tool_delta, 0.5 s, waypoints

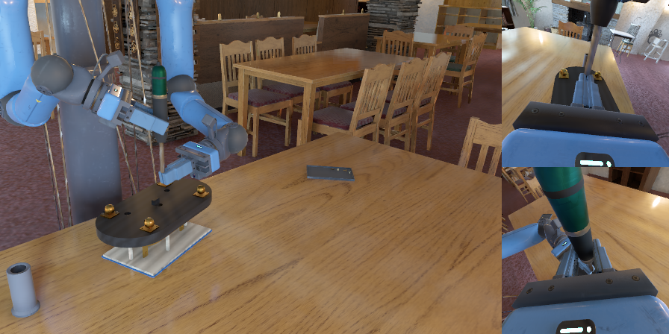R -177 283 904, 87 46 17, 19 0 -98, 30. L -171 405 912, -62 16 -77, -78 0 63, 2. Base. Camera 573, 1 38 92, 100 -3 0

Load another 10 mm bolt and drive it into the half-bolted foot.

R502500499500500500470 L502500500500501500498 B500500500
